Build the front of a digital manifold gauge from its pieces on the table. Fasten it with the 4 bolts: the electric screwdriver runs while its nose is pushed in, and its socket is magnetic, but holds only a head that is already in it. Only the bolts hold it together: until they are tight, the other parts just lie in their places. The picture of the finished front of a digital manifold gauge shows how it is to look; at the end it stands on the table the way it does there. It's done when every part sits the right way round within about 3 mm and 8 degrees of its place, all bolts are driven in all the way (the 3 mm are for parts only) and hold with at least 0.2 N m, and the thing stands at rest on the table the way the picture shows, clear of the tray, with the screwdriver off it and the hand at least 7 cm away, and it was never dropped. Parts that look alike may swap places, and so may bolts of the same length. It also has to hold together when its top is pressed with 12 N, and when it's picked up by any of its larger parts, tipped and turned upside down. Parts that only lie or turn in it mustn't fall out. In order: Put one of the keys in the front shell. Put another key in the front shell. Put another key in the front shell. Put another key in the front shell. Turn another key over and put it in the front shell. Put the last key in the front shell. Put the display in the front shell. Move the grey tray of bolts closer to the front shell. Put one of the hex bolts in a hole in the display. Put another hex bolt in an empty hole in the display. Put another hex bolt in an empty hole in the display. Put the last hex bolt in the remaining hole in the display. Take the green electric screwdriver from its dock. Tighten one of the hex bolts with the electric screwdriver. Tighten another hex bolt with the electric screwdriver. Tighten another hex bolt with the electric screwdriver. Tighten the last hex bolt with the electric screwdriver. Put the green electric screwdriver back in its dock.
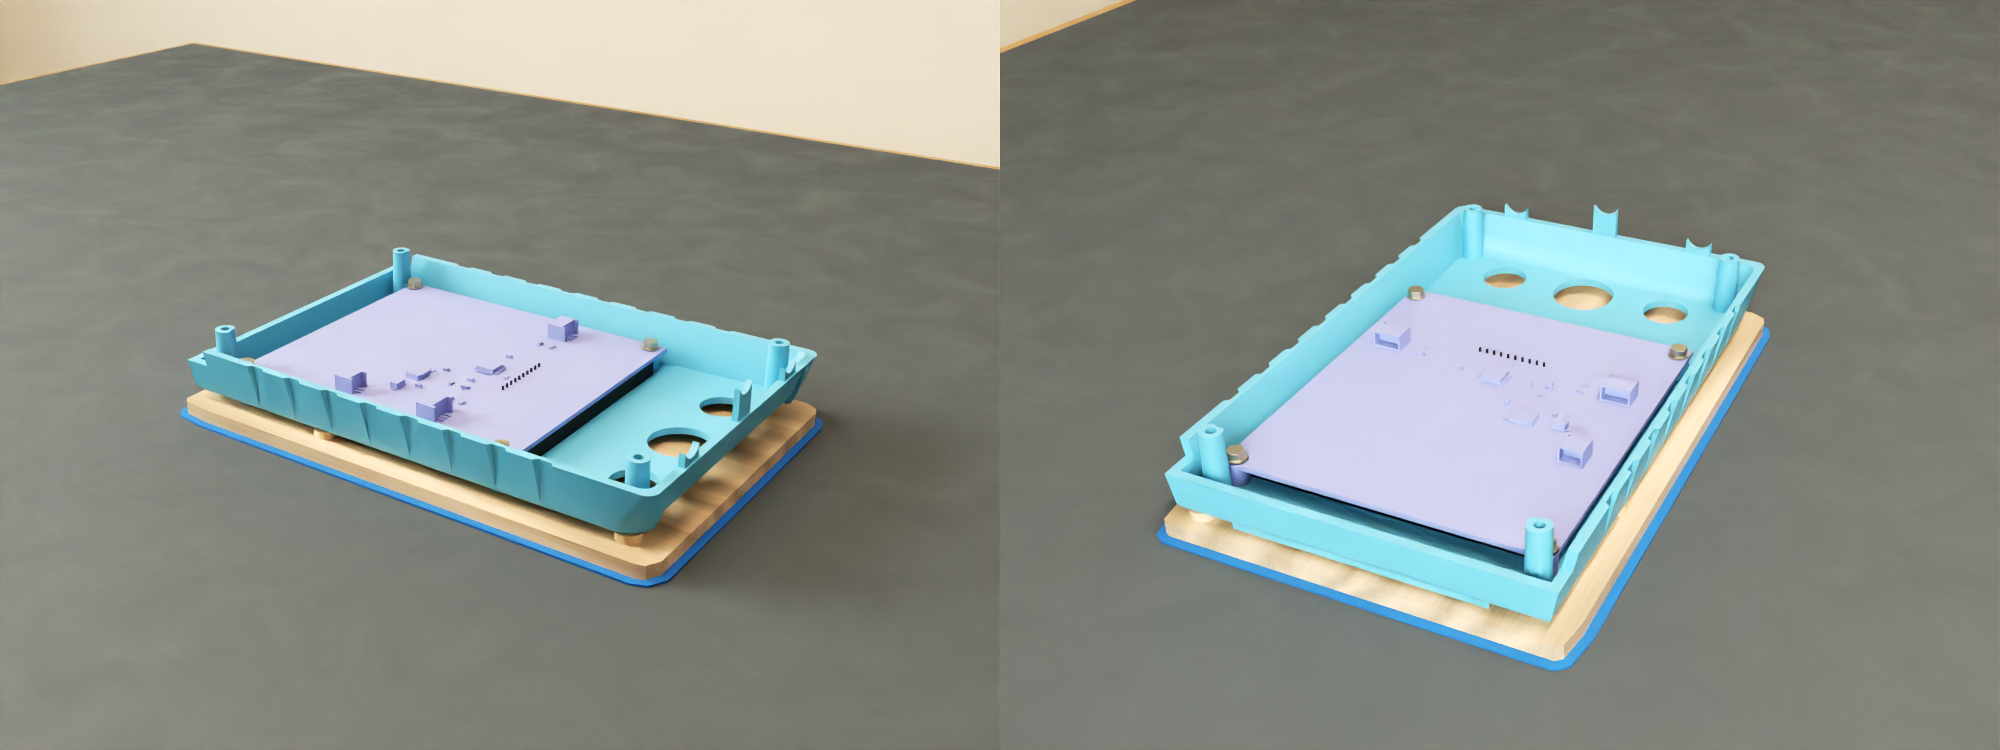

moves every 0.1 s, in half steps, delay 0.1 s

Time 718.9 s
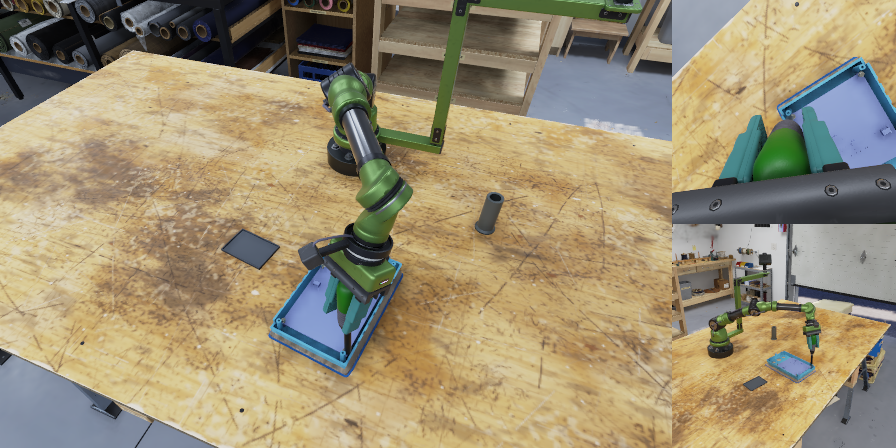C545 R498642332475594478437501578037e502592421

hold
hold
R494518500
R493514501
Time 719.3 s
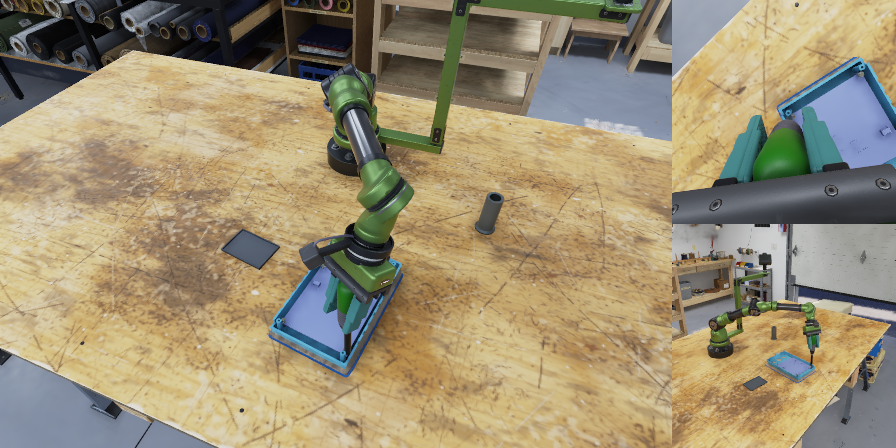C545 R498642332475594478437501577036e502592421

R493510501
R493504501
R494500502
R494498502
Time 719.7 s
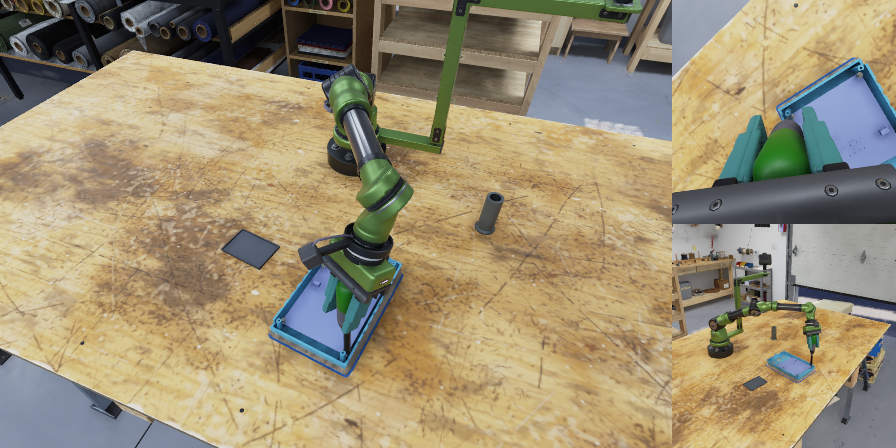C545 R498641331474594478437501578037e502592421

hold
R497502500
hold
hold
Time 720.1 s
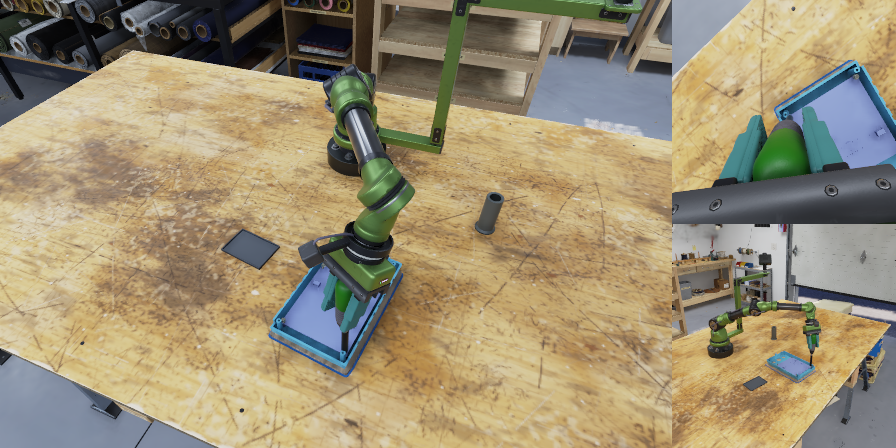C545 R498641332473594479437499578037e503592421

hold
hold
hold
hold
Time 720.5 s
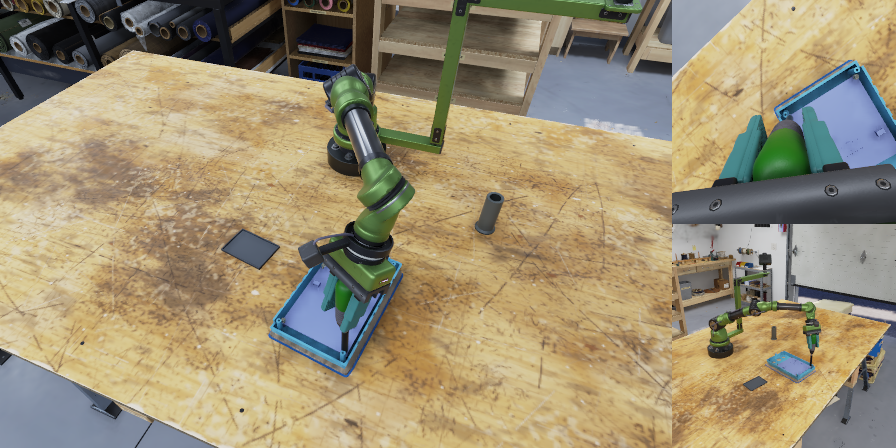C545 R498641332473594479437499578037e503592421

hold
hold
hold
hold
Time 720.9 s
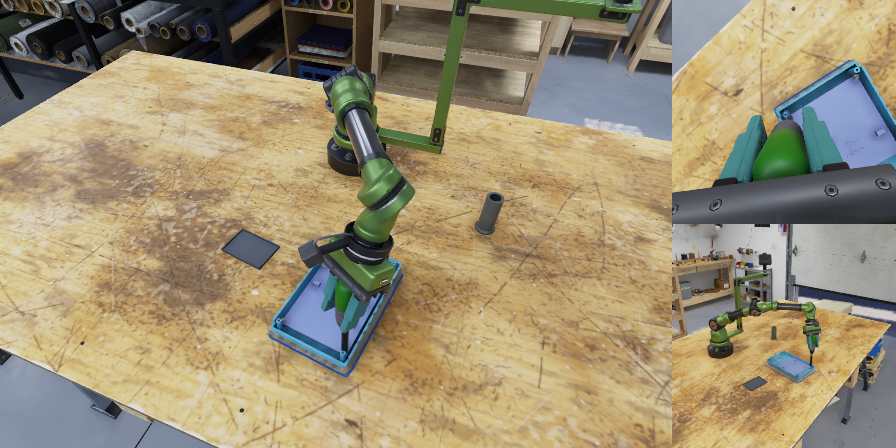C545 R498641332473594479437499578037e503592421

hold
hold
hold
hold
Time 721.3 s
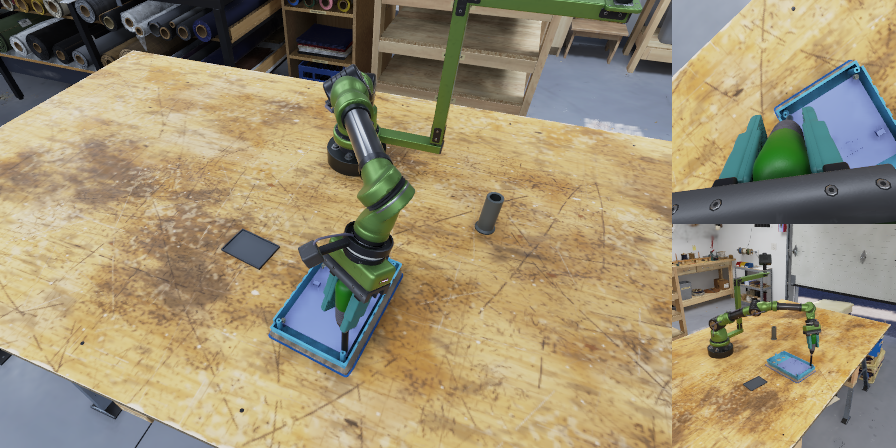C545 R498641332473594479437499578037e503592421

hold
hold
hold
hold
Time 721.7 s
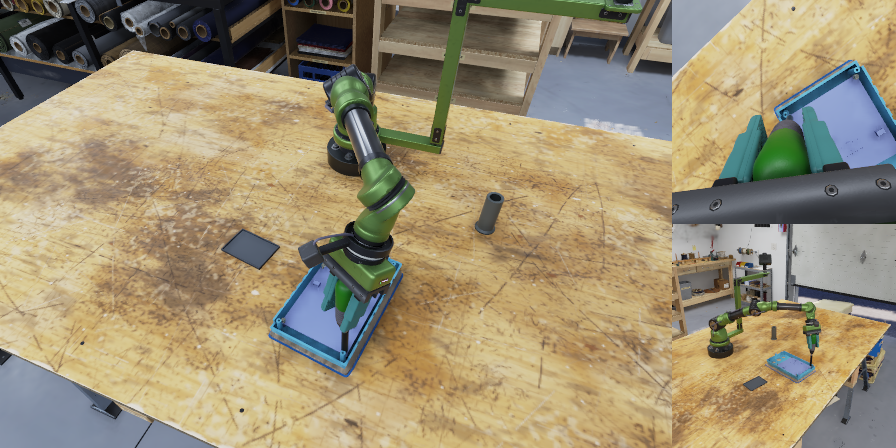C545 R498641332473594479437499578037e503592421

hold
hold
hold
hold
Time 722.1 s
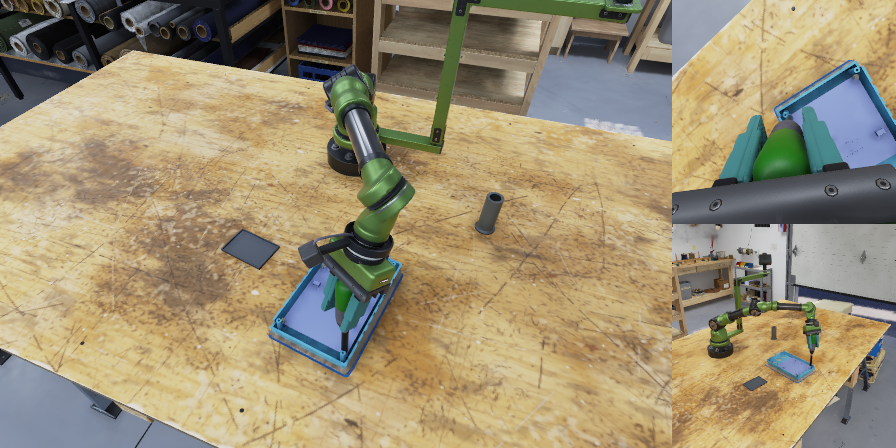C545 R498641332473594479437499578037e503592421

hold
hold
hold
hold
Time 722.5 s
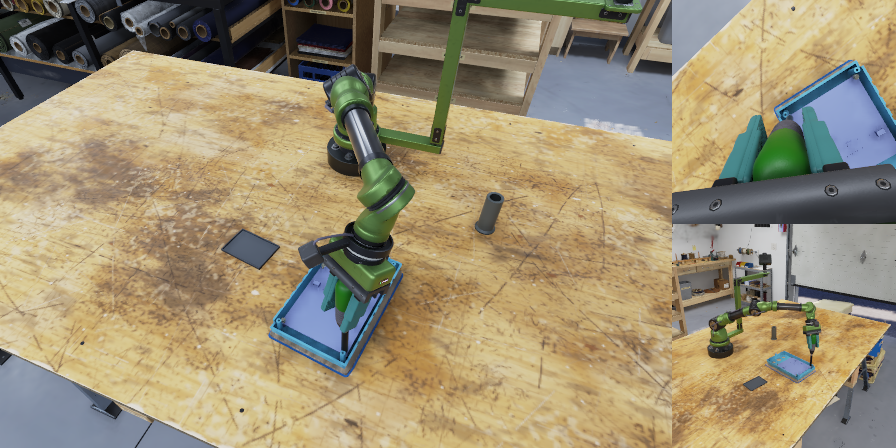C545 R498641332473594479437499578037e503592421

hold
hold
hold
R497500500
